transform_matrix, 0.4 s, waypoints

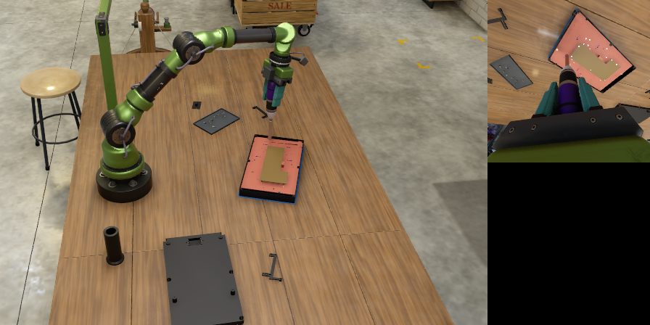R 479 137 964, -15 -8 -99, 47 -88 0, 39. Camera 143 -1389 1902, 13 78 -61, 99 -14 3
matrix: 0.868 0.473 -0.151 0.479 0.466 -0.881 -0.084 0.137 -0.172 0.003 -0.985 0.964; gripper: 0.039

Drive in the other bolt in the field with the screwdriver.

matrix: 0.856 0.496 -0.148 0.482 0.488 -0.868 -0.088 0.172 -0.172 0.003 -0.985 0.953; gripper: 0.001
